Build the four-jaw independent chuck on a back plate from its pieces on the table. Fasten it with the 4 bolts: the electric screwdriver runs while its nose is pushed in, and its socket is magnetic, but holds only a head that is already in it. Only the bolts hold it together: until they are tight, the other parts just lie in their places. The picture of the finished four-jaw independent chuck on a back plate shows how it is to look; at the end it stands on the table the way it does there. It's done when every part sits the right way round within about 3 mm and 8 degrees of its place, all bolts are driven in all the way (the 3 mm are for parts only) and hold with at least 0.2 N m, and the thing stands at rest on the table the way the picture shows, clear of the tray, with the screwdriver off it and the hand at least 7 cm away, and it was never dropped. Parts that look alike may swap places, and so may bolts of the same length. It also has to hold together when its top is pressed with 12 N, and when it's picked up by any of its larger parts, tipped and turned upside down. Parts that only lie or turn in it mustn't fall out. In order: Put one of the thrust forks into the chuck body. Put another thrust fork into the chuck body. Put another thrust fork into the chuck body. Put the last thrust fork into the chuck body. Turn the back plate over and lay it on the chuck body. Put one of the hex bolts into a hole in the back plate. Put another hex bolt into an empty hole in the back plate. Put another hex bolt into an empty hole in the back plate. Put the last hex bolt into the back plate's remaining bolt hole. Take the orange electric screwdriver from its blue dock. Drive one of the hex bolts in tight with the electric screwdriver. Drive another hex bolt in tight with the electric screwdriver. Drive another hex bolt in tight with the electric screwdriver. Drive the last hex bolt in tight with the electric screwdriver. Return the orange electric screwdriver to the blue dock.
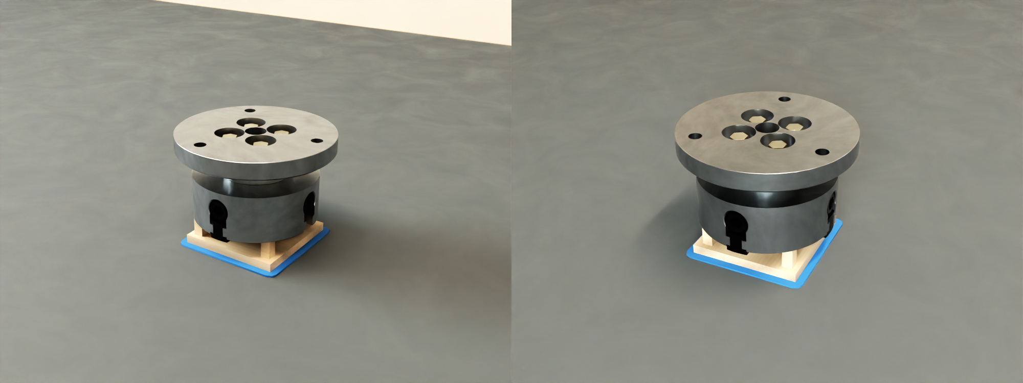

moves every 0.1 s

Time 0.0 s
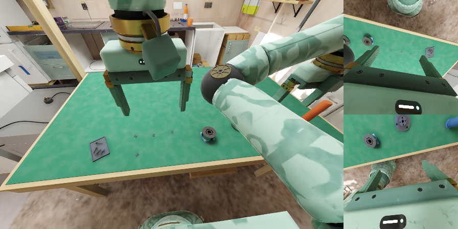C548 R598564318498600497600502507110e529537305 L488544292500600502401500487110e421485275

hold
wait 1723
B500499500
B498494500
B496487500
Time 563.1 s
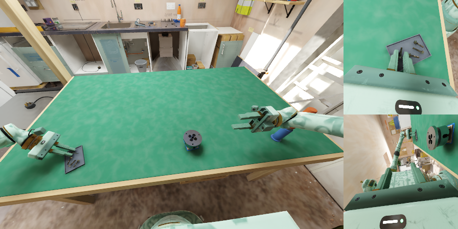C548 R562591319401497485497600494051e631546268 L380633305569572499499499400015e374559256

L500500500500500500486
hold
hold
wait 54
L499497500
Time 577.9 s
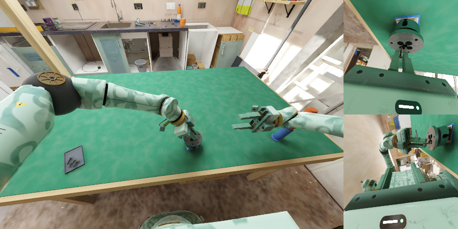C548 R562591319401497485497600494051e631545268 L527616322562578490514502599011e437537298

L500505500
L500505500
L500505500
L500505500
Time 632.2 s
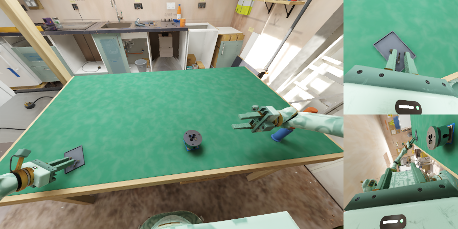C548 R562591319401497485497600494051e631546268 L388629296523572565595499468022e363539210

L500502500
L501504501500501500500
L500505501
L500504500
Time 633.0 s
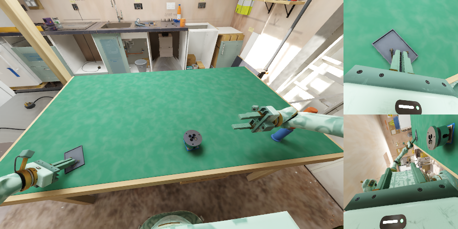C548 R562591319401497485497600494051e631546268 L388632297523572565595499467008e363541213

L500504499
L500504499
L500504500
L500500500
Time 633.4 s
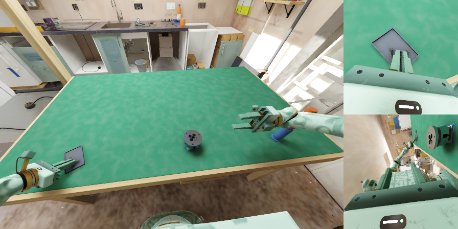C548 R562591319401497485497600494051e631546268 L388633297523572565594499467008e363541214

hold
hold
hold
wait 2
L499500500500500500493
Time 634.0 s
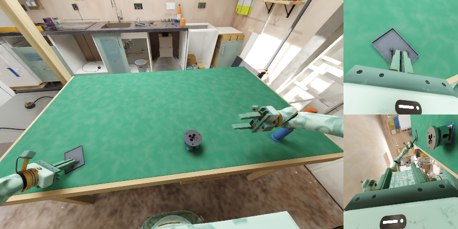C548 R562591319401497485497600494051e631546268 L388633297523572565595499467008e363541214

hold
hold
hold
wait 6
L500499500
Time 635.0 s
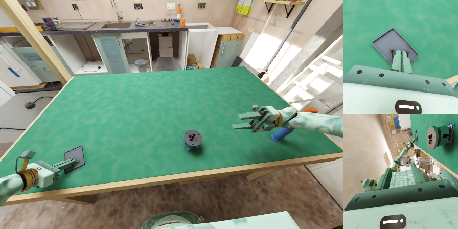C548 R562591319401497485497600494051e631546268 L388633297523572565595499467004e363541214

L500496499
L500493500
L500493502
L500494505
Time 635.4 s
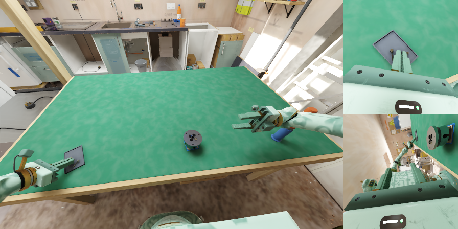C548 R562591319401497485497600494051e631546268 L388631297523572565595499468004e363540213

L499495505500500500500e500496504
Re500500500 L499495505
L499495506e499496507
Re502504498 L500498508
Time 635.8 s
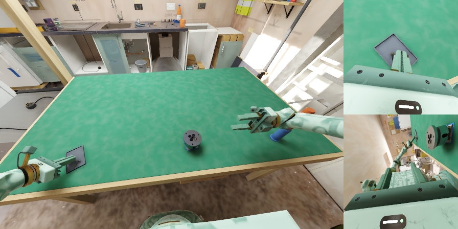C548 R562593320401496485497600494051e630548269 L388631301523572565595499468004e363542215

L500497511e499499509
Re503504498 L500501509
L499496510
L499501510e500511502
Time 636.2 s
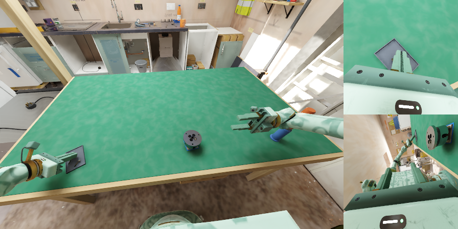C548 R562592320401497485497600494051e631547269 L388630304522572565595500468004e363542217

Re502499500 L498500516e501516501
L498505514e502522500
Re498497500 L498505510e503519498
Re496495502 L499505504e504514497
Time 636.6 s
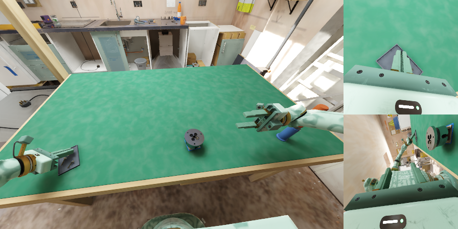C548 R562583315401497485498600494051e633539264 L387623305523572565595499468004e363540213

Re494494502 L500505501e504509498
Re494498500 L499503499500500500515e505504499
Re494500500 L499502499500500500510e505501500
Re494500499 Le505500500
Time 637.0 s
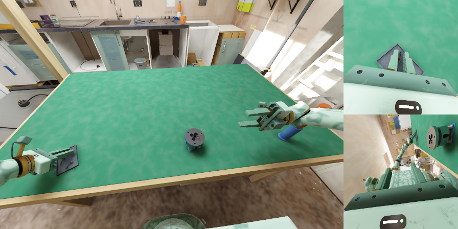C548 R562582315401497485497600494051e633536264 L387623305523572565595499468014e363541212

Re494501499 Le504500500
Re495501498 Le504500499
Re495501498 Le504500499
Re495500498 Le504500500
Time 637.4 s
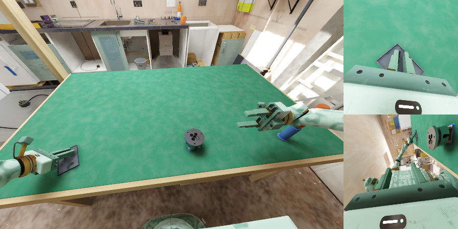C548 R562582315401497485497600494051e633537265 L387624305523572565595499467014e363542213

Re495500499 Le504500500
Re495500499 Le504500500
Re495501498 Le504500500
Re495501498 Le504500499
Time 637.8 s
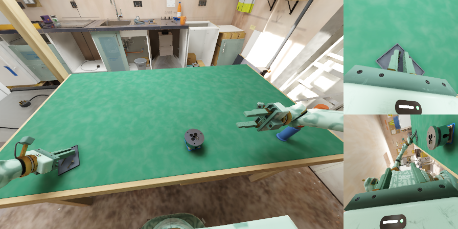C548 R562583316401497485497600494051e633538265 L387625305523572565595499467014e363543213

Re495500498 Le504500499
Re495500498 Le504500499
hold
L500499498
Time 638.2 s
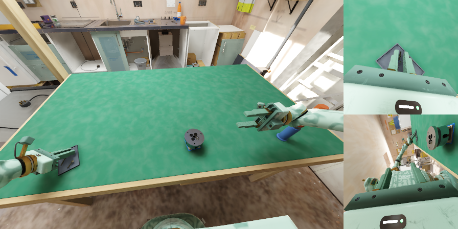C548 R562583316401497485497600494051e633538265 L387625305523572565595499467014e363543213

L499499497
L499498494
L498497493
L498497493e501500491
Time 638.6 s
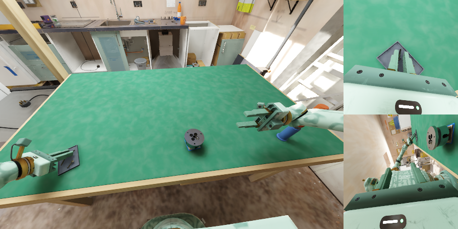C548 R562583316401497485497600494051e633538265 L386624303523572565595499468014e363544210

L498498495
L499499497
hold
hold
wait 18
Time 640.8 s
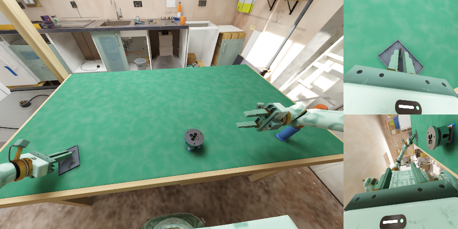C548 R562584316401497485497600494051e632538265 L386624302523572565595499467014e364544208

L499500499
L498502499500497500500
L498504499500495500500
L500504499e499496505
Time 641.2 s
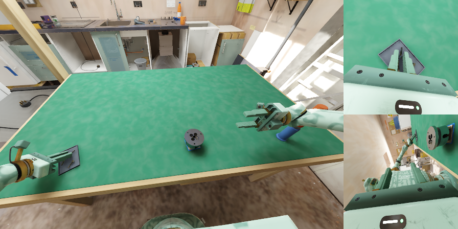C548 R562584316401497485497600494051e632538266 L385625302520572566596499471014e364544209

Re501502499 L501504499
L500505499e499497506
Re501502498 L500505499
L500500500
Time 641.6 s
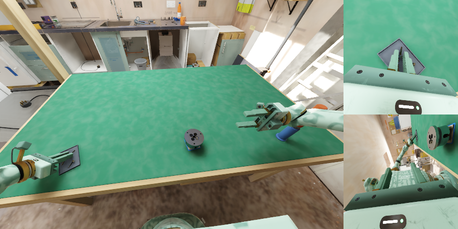C548 R562584316401497485497600495051e632538266 L385626302520572567596500472014e363543210

hold
hold
hold
hold
hold
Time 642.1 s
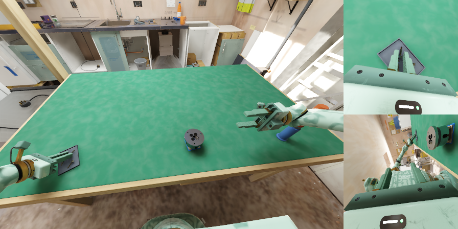C548 R562583316401497485497600494051e633538265 L386626302520572566596499472014e364544209

L499500499500500500486
hold
hold
hold
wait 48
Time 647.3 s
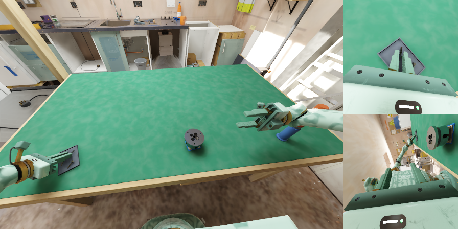C548 R562583316401497485497600494051e633538265 L385626302520572566596499472011e364544209

L500497500
L500493499
L505487500499499498500
L511482500497499496500e501497494
